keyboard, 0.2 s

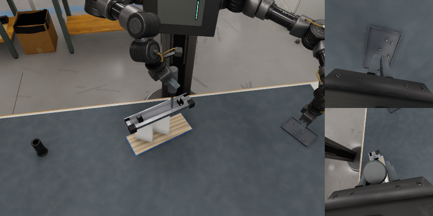R 46 731 705, 47 86 21, 41 0 -91, 37. L 674 1051 724, -1 100 0, -78 -1 -62, 9. Base. Camera 1099, 0 78 62, 100 -1 0

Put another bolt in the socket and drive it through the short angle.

R> x10 L> a1 f9 s1
